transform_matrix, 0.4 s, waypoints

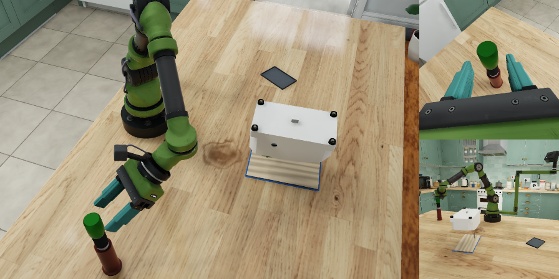R 160 -467 217, -53 -63 -56, -77 64 0, 56. Camera 497 -789 904, -22 63 -74, 94 34 0
matrix: -0.361 -0.767 -0.531 0.160 -0.434 0.642 -0.632 -0.467 0.825 0.002 -0.564 0.217; gripper: 0.056

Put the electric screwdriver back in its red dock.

done
